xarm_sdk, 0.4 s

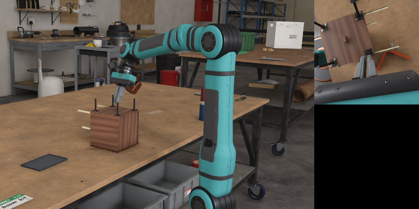R 588 -102 181, 3 39 -92, 100 -7 1, 6. Base. Camera -501 1337 555, 51 -83 -21, -85 -53 3
arm.set_servo_cartesian([587.6, -102.5, 181.3, 179.6, -23.3, 86.4])
arm.set_gripper_position(46)
base.move(0.0, 0.0, 0.0)

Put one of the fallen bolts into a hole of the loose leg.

arm.set_servo_cartesian([588.8, -103.7, 173.1, 180.4, -23.7, 86.1])
arm.set_gripper_position(0)
base.move(0.0, 0.2, 0.0)
